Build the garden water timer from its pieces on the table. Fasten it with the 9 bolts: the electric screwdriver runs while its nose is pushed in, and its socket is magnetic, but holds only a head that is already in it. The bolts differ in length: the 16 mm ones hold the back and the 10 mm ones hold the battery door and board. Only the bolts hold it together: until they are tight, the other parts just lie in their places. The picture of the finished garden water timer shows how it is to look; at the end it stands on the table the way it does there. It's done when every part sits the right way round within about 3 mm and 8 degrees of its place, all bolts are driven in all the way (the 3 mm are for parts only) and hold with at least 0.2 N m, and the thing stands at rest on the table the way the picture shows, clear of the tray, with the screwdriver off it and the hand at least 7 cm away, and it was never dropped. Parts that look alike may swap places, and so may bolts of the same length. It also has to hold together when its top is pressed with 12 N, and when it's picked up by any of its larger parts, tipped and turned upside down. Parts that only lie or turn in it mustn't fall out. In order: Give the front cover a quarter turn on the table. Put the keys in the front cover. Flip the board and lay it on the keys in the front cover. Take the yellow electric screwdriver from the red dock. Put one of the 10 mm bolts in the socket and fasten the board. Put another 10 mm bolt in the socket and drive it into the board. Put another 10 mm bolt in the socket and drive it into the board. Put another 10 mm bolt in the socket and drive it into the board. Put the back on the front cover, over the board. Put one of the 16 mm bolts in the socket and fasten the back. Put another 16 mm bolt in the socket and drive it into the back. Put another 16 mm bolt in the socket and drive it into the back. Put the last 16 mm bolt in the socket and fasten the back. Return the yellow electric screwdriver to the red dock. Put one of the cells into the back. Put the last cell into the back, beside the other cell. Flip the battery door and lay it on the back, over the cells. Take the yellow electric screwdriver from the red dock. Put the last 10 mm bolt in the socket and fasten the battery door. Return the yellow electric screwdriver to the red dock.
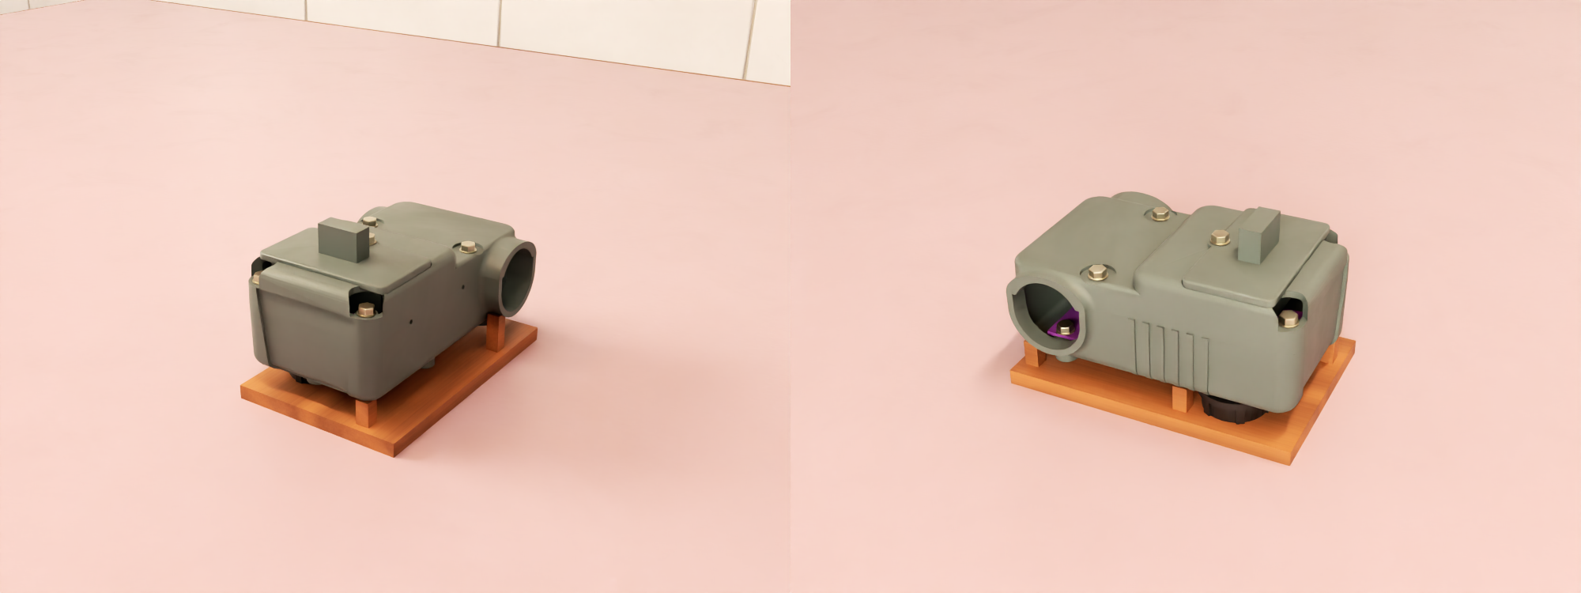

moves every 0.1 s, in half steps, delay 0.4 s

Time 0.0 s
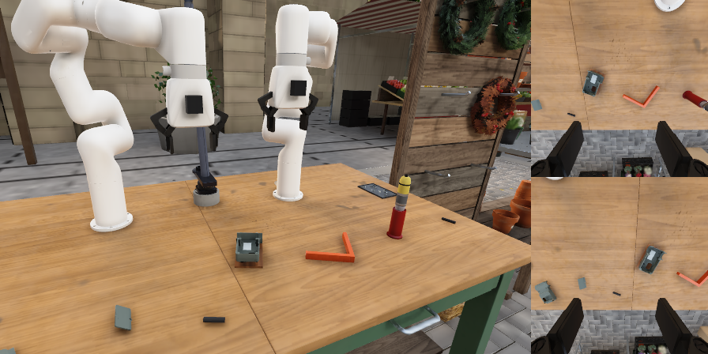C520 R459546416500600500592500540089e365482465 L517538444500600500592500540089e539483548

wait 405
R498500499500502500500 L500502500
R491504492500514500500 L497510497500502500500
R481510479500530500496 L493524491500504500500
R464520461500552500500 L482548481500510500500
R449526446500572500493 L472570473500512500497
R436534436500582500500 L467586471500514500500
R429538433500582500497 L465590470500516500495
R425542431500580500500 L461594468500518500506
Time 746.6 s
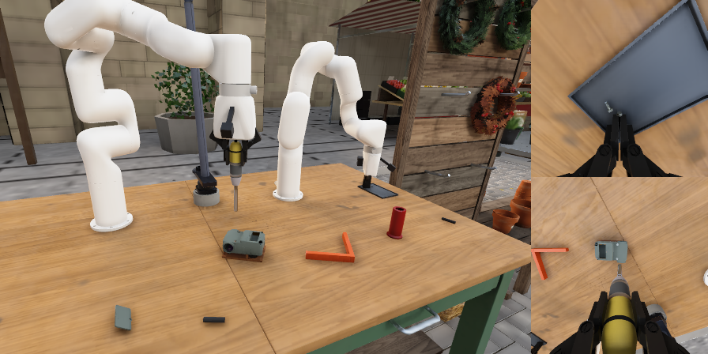C520 R483555432500600501401500511031e383481467 L620618559500600507479507402002e550484534

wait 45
R506498496 L500490500
R518498493 L500476500
R536498487500502500500 L496462490501512503500
R554498481 L485456474500532504500
R569498475501504498500 L471464455499554508500
R580500471 L457480438499570513500
R582498472500504500500 L446492423498582514500
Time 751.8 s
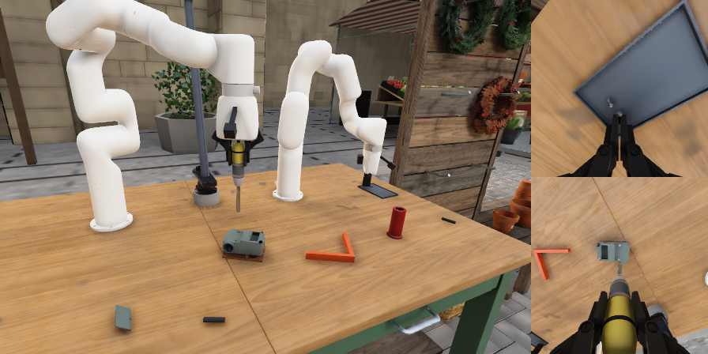C520 R486555431500600501401500511031e384481466 L620615559500600507479507403002e548483535

R577500478500504500500 L442494417498584514500
R559498484 L439496418497582518500
R539498486 L440494416494584519500
R519496491 L441494414492582523500
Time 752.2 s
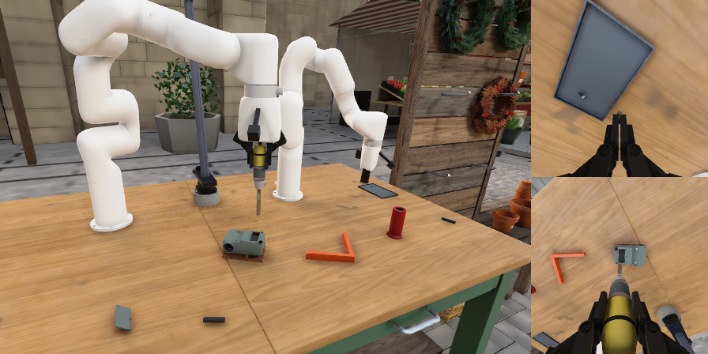C520 R501555425500600501401500513031e397484457 L613609548497600508440504420002e536481536

L442496410490580524500
L443496409489576526500e500500496
R500500500500502500500 L442496410487574525500
L443496413486568527500
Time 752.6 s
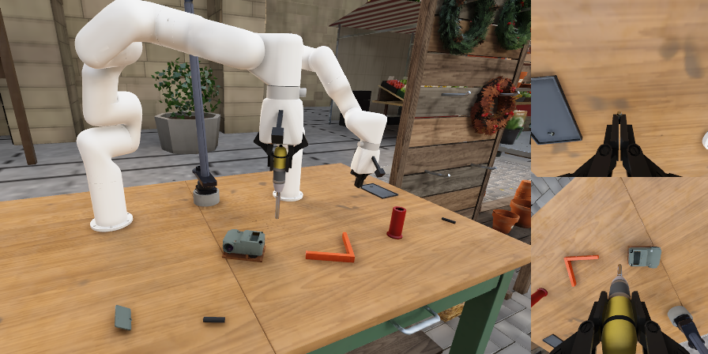C520 R512556422500600501401500515031e408490450 L600607530490599509405493471002e525481537

L440498411485564531500
L439494409482560532500
L441492410480556531500
L441490410480552533500
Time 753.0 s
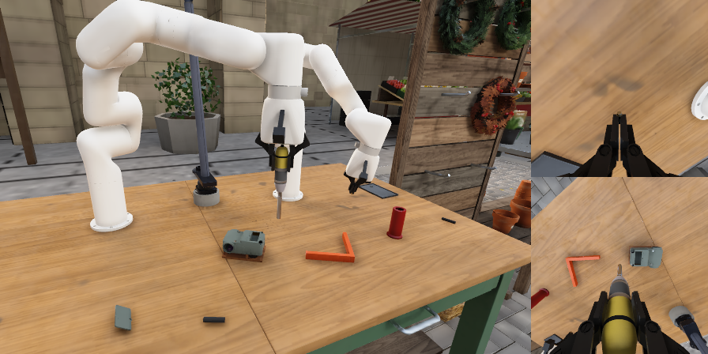C520 R512555422500600501401500515031e409490450 L588607511478597511407476527002e524481538

L438490411478550536500
L440490411478544536500
L440494411477540538500
L439494409477536538500
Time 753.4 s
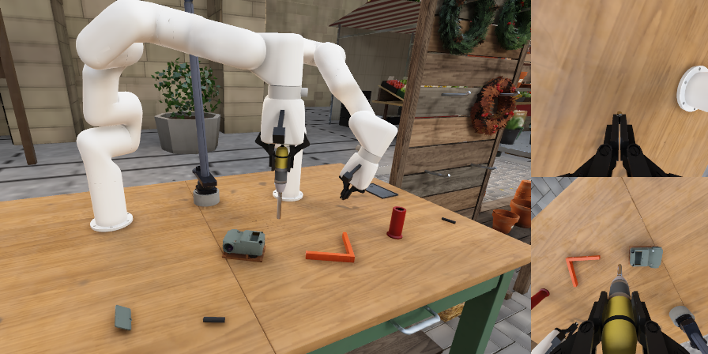C520 R512555422500600501401500515031e409490450 L573605490461591513439464570002e531481532

L437494408478532541500
L437492404478528543500
L437494404478524543500
L439494403478518543500
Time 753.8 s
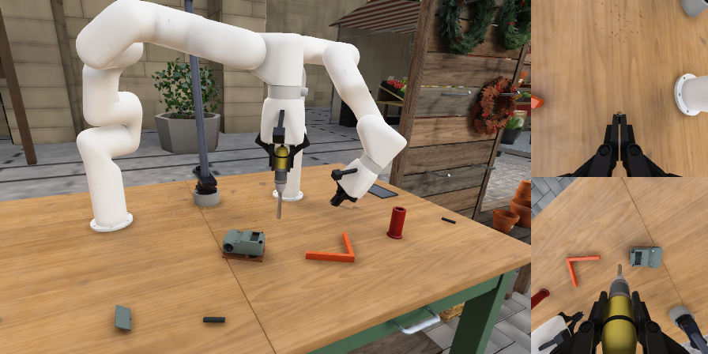C520 R512555422500600501401500515031e409490450 L562603474444582514470464588002e538482523

L438494404479516543500
L441492408482512547500
L445490409484508548500
L448492408486504548500
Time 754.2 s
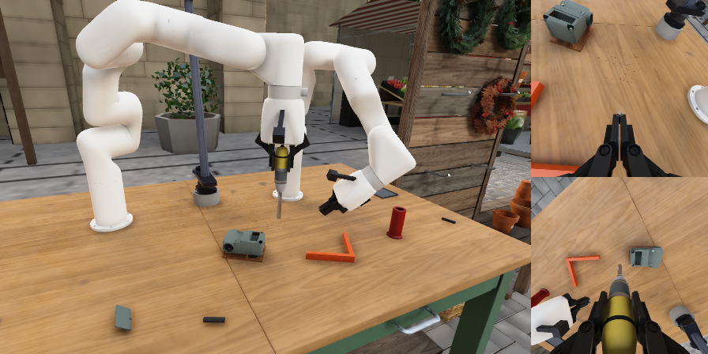C520 R512555422500600501401500515031e409490450 L549602455426565516498475597002e547487509

L449492411487500547500
L447496425492498540500
L448500448496498529500
L448504469498498519500
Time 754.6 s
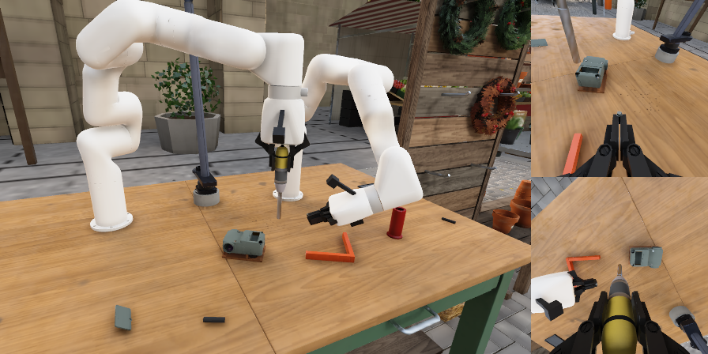C520 R512555422500600501401500515031e409490450 L536599436410540517514490598002e557498494

L447506486500498511500
L454506496499498506500
L462506501
L477506503500498500500
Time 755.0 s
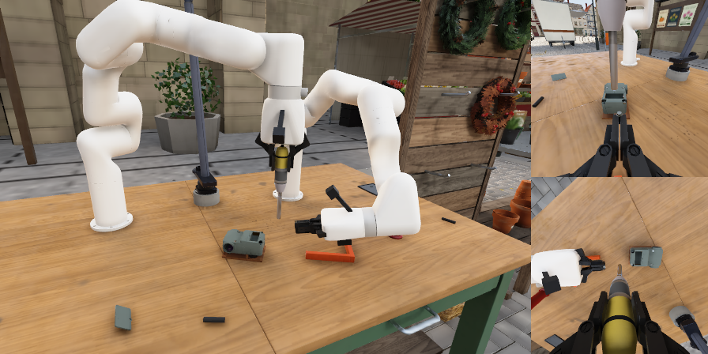C520 R512555422500600501401500515031e409490450 L525599422403517516516499599002e564512483

hold
hold
hold
hold
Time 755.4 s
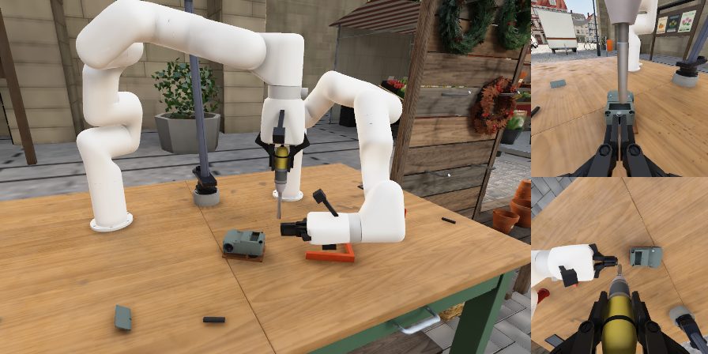C520 R512555422500600501401500515031e409490450 L516600421402513515515500599002e563513481

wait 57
R502502496
R503508493
R503512493
R502510494 L500498500
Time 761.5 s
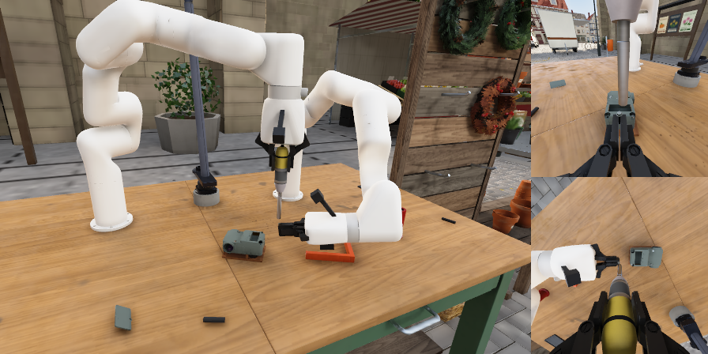C520 R512555422500600501401500515031e409490450 L516600421402514515515500599002e562513481

R501508498
R500506500
R498504499500510500500
R499502497500522500500
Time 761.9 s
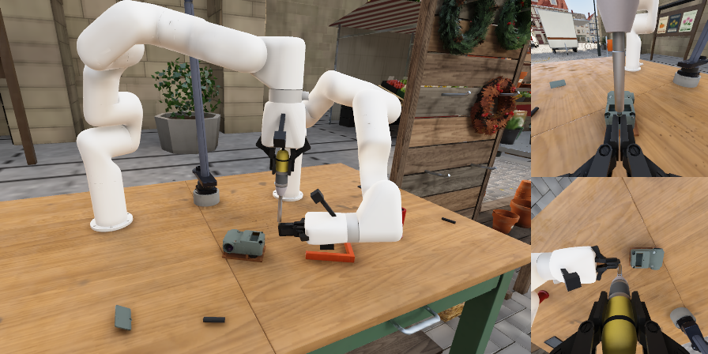C520 R513558421500600501401500515031e410490449 L516600421402514515515500599002e562513481

R500502500500530500500
R501500507500532500500
R497500507498532499500
R491500501500532500500
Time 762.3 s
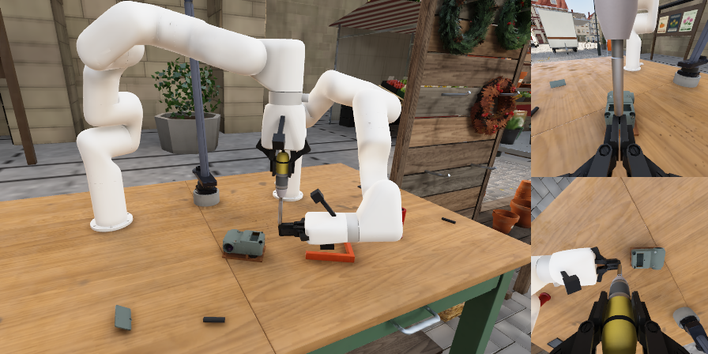C520 R513558421501600501402500521031e410490449 L516600422402514515515500599002e562512482

R495502496500532500500
R502502496500534500500
R504500502499532502500
R498500504500532500500
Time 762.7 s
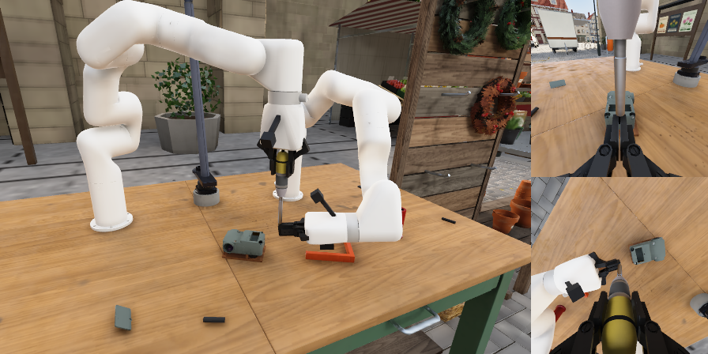C520 R512558421501600500410501543031e409490450 L515600422402514515515500599002e562512482

R496500500500534500500
R497502497500532500500
R499502497499510502500
R500502500500482500500
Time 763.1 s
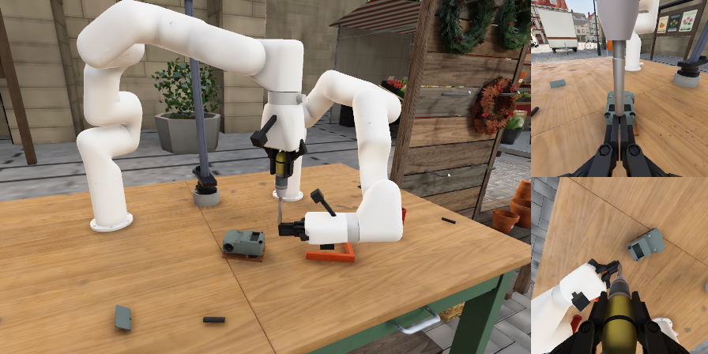C520 R512558421501600501423500564031e409490451 L516600421402514515515500599002e562512482

R501502503499466502500
R504502502499462502500
R502502501500460500500
R501500498500460500500
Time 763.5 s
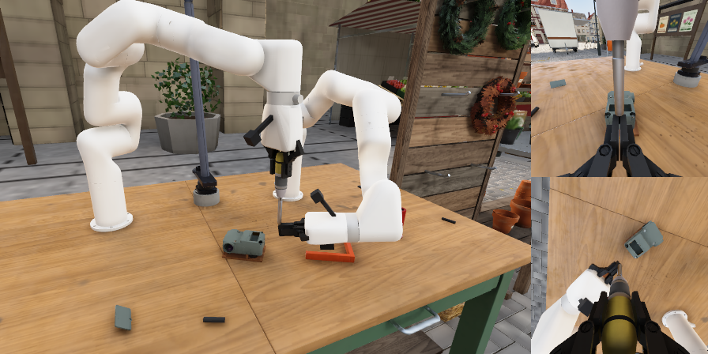C520 R512559421501600501430500571031e409490451 L515600421402514515515500599002e562512482

R502502501500460500500 L500498500
R504502502500460500500
R503500499500462500500
R502500501500462500500
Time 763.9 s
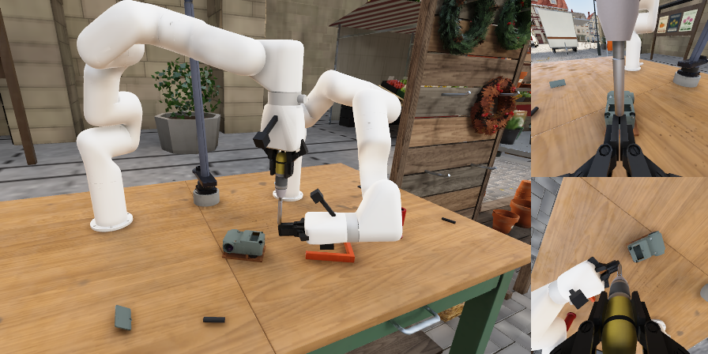C520 R512559421501600501414500551031e409490451 L515600422402514515515500599002e562512482

R502500501500462500500
R500498500500462500500
R501498498501462498500
R501498498501462498500
